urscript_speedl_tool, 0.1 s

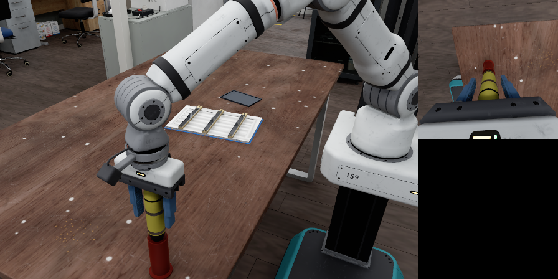R -102 443 484, -1 100 0, -90 0 43, 56. Base. Camera 603, 0 51 86, 100 0 0

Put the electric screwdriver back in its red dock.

speedl(in_tool([0.000, 0.000, 0.000, 0.00, 0.00, 0.00]), a=5)
rq_move(119)
set_base([0.000, 0.000, 0.00])
